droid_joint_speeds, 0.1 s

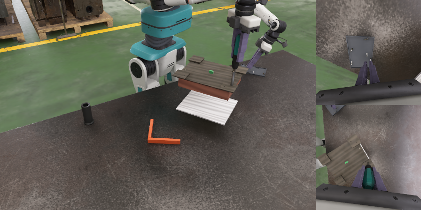R joints 99 26 -85 56 -87 100 -34, 599 -218 322, 1 2 -100, 91 -42 0, 27. L joints 58 39 -70 70 -94 91 57, 452 254 44, -32 -19 -93, 51 -86 0, 8. Torso joints 409. Base. Camera 1045 -1125 802, -56 58 -59, 72 69 0

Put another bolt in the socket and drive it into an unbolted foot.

[0.00, 0.00, 0.00, 0.00, 0.00, 0.00, 0.00, 1.00, 0.00, 0.00, 0.00, 0.00, 0.00, 0.00, 0.00, 0.93, 0.000, 0.000, 0.000, 0.00]
